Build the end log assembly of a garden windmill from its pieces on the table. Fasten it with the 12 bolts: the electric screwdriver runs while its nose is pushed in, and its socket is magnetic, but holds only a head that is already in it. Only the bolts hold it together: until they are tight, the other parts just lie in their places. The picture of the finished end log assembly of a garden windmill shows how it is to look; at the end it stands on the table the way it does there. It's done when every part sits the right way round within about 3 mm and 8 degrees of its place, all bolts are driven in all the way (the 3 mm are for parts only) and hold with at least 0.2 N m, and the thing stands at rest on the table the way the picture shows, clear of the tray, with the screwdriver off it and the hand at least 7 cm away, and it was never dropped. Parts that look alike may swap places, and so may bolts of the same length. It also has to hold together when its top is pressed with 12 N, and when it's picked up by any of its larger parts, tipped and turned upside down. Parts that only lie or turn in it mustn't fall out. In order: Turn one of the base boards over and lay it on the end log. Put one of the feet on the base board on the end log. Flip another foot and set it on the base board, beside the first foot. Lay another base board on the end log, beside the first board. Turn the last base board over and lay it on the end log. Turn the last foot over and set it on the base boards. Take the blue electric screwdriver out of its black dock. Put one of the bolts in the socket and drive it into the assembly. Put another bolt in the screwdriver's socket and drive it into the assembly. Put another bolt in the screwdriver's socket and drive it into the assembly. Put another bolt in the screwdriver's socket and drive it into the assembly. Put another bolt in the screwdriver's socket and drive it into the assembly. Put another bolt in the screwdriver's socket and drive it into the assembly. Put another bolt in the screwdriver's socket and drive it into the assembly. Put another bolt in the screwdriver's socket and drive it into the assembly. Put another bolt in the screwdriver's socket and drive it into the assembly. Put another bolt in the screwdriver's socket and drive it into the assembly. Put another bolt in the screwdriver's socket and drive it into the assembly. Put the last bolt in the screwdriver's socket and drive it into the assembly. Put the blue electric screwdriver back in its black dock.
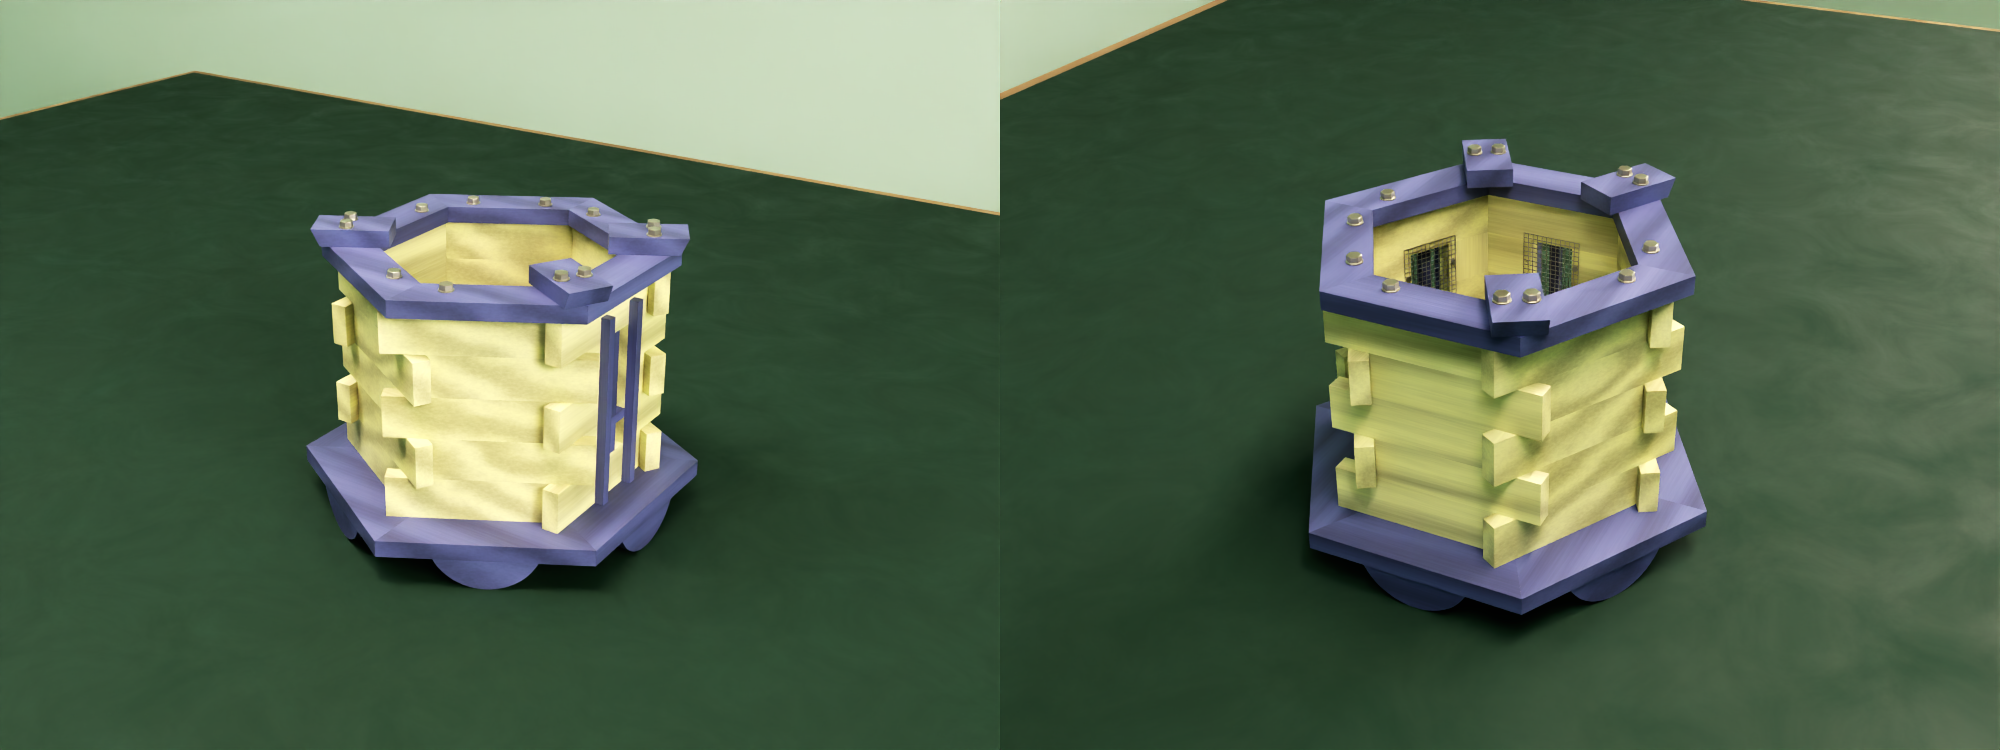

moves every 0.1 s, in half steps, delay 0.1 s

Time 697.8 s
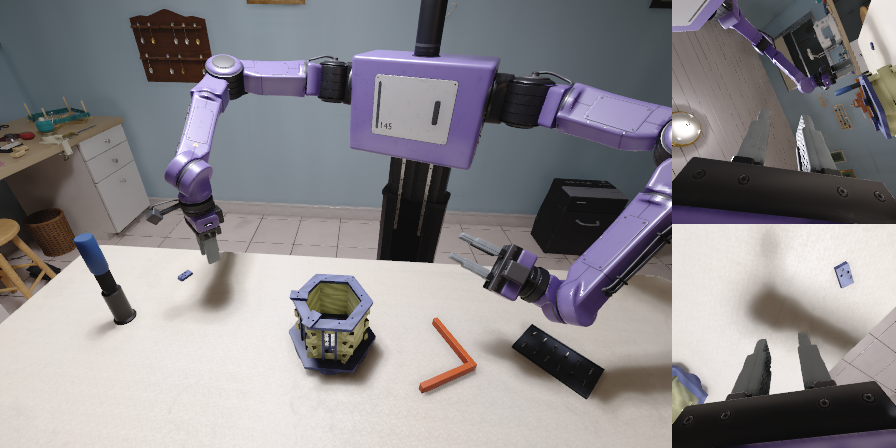C534 R422628405499600499435500576033e428537481 L561594377413474542454572448033e653546384

R400558533500470500500
R408560533500472500500
R417560530500474500500
R430554524500478502500
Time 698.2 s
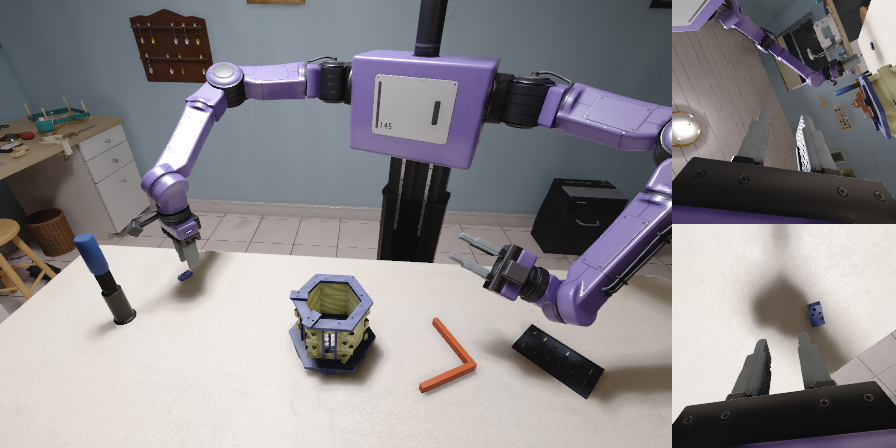C534 R406637410500600499423501563033e428542481 L561594377413474542454572448033e653546384

R440548519500482502500
R457534514500488502500
R470524510500492500500
R485512504
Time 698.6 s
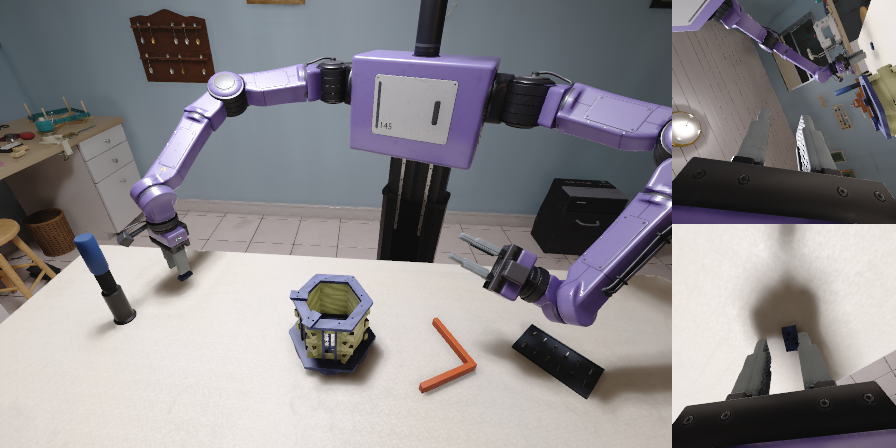C534 R396645413500600499417500555033e428547479 L561594377413474542454572448033e653546384

hold
hold
hold
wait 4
R500502500
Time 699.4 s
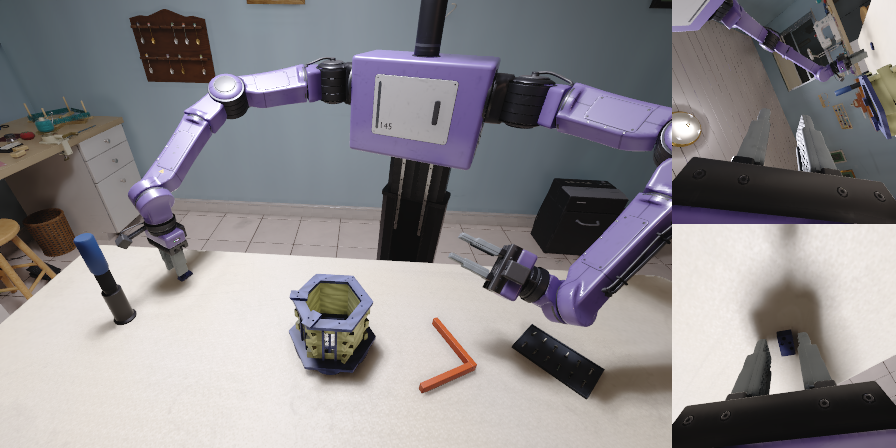C534 R395646414500600499416500554033e429548478 L561594377413474542454572448033e653546384

R498510502
R498522502
R498538500
R498544500
R500540500
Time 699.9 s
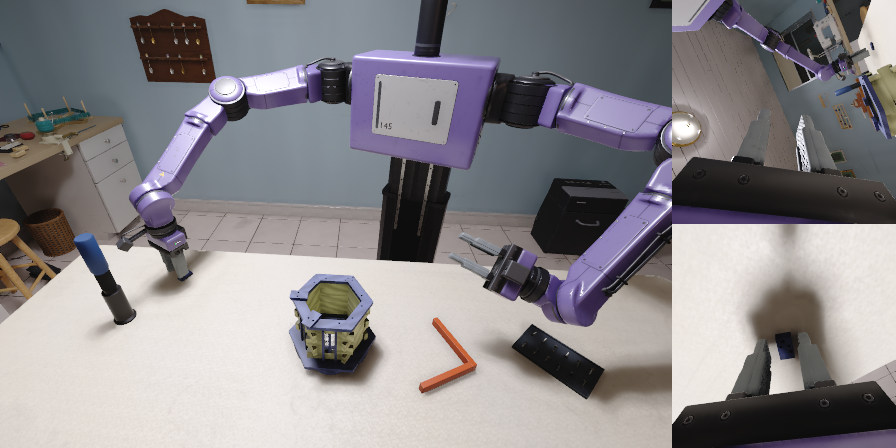C534 R394649414500600499416501554033e429550477 L561594377413474542454572448033e653546384

R500528502500500502500
hold
hold
R500502500
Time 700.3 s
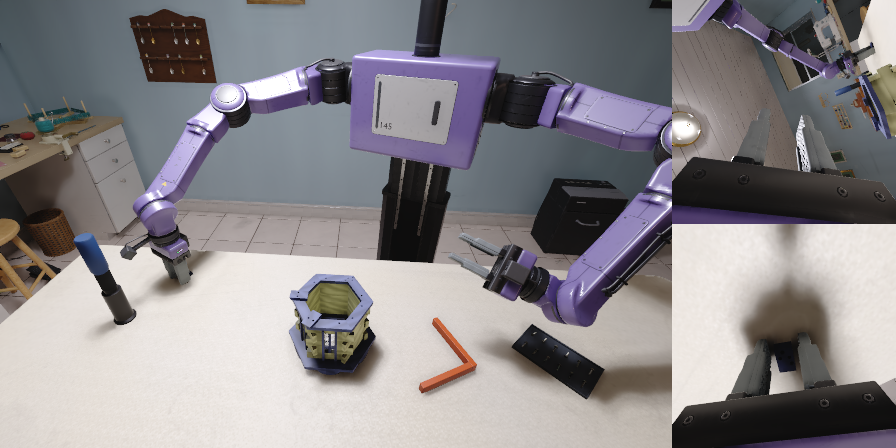C534 R394655414499600499416500554033e430553475 L561594377413474542454572448033e653546384

hold
R500502500500500500467
hold
hold
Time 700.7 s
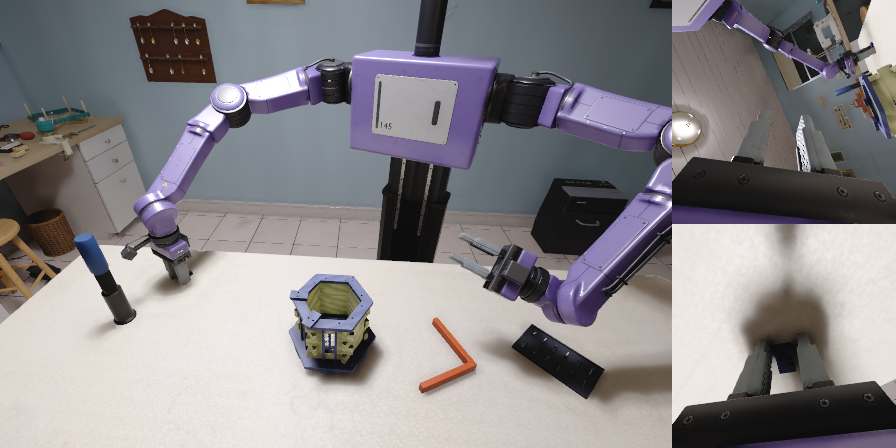C534 R394655414499600499416500554019e430554474 L561594377413474542454572448033e653546384

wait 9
R500498502 L498500502502502498500
R502492500 L493500505509502497500
R510482500498504498500 L482500511517506493500
R524468500497510491500 L467500517530508486500
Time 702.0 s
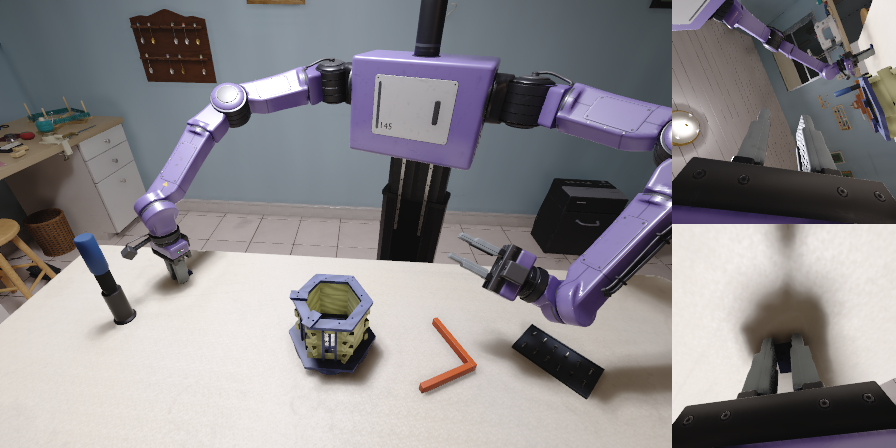C534 R394654414499600499416500554020e430553475 L560594377413474543454573450033e653546384

R545456499494520485500 L454502521541514480500
R569450496492530474500 L443502526550516477500
R590448495489540468500 L437500527557518474500
R604446496490546460500 L435498531557518474500
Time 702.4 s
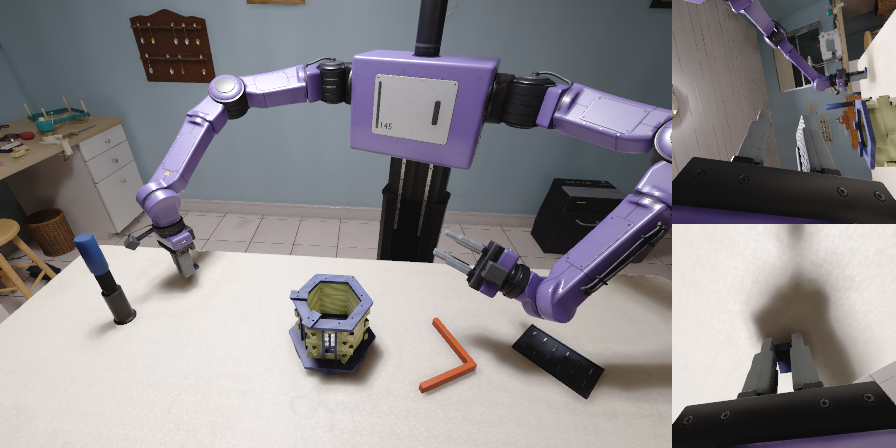C534 R402648414508600495424509564020e428549480 L553595380414473543459587473033e649546381

R610444494492548458500 L435498529559518473500
R612442493493548454500 L435500529557518472500
R613442491495548453500 L437500529559518473500
R612442493497548451500 L435500529559518473500
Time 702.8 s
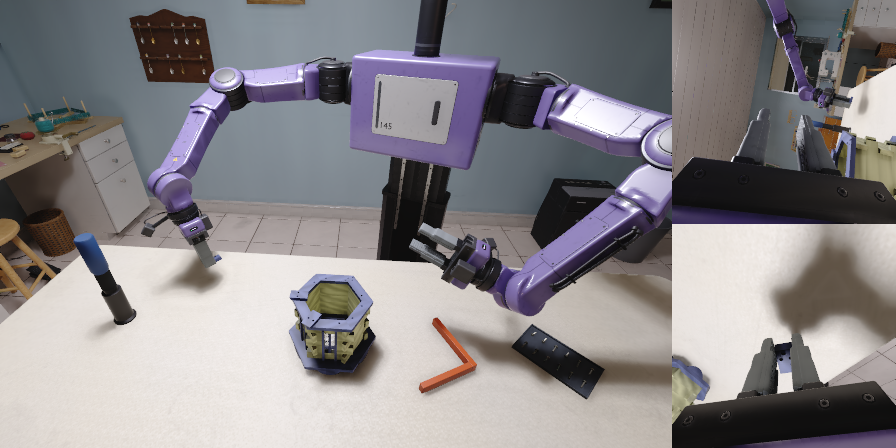C534 R420639413527595485448527581020e426546490 L542595385414472543472596508033e641546376

R614440493502546450500 L437498529559518473500
R614438495504544450500 L435500527557520472500
R614438495506542448500 L437502527557520472500
R610436494508540447500 L436504525557520474500
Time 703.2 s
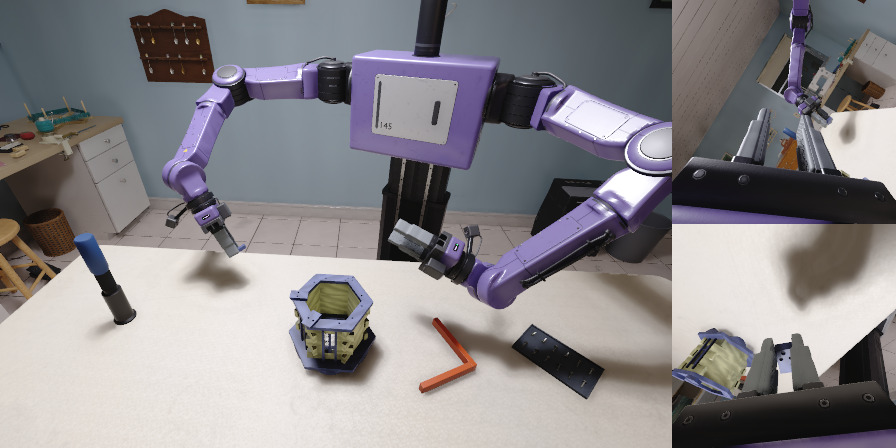C534 R439629412547585476479537591020e426545498 L531595389415471543490590542033e633547373

R608436494510538445500 L435500527557518474500
R608436494513538443500 L435498531557520474500
R610436496515536444500 L434498533557520472500
R610436496517534444500 L436498533557520472500e440510493
